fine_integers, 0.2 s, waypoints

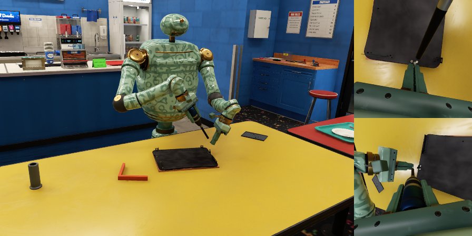R 454 -77 216, 20 49 -85, 7 -87 -49, 36. L 497 15 83, -18 -35 -92, -91 41 2, 2. Base. Camera 1611 -907 661, -81 50 -30, 52 85 3
45353,-7671,21629,-26062,-230,-2929,3617,49747,1470,8274,15085,-23268,2884,155,0,0,0

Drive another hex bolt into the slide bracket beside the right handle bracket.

45835,-7262,20029,-26048,-224,-2940,2,49759,1440,8181,15142,-23290,2817,22,-2,-25,3
